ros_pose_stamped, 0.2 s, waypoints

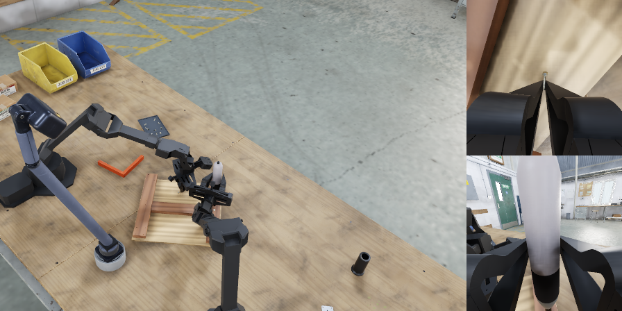R 411 -97 188, 89 46 0, 46 -89 1, 32. L 383 48 18, 0 0 -100, 38 92 0, 2. Camera -453 -778 1339, 59 43 -69, 66 -74 10
right_pose: {position: {x: 0.4110, y: -0.0973, z: 0.1882}, orientation: {x: -0.687, y: -0.171, z: -0.687, w: 0.162}}
right_gripper: {position: 0.0322}
left_pose: {position: {x: 0.3830, y: 0.0476, z: 0.0177}, orientation: {x: 0.196, y: 0.981, z: 0.001, w: 0.000}}
left_gripper: {position: 0.0018}

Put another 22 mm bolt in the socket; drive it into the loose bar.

right_pose: {position: {x: 0.4110, y: -0.0972, z: 0.1880}, orientation: {x: -0.687, y: -0.171, z: -0.687, w: 0.162}}
right_gripper: {position: 0.0222}
left_gripper: {position: 0.0000}
